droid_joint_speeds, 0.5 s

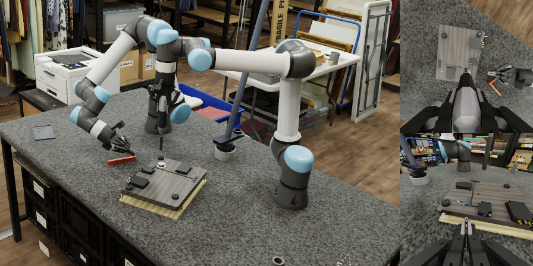R joints -7 19 115 83 45 27, 447 -163 106, -45 77 -45, 85 53 5, 2. L joints 38 7 81 89 90 68, 408 -21 358, 1 0 -100, 50 -87 0, 32. Camera 1482 1122 1032, -67 -59 -44, -69 72 9

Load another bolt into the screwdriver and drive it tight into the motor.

[0.33, 0.17, -0.09, -0.22, -0.45, -0.05, 1.00, 0.00, 0.00, 0.00, 0.00, 0.00, 0.00, 0.74]
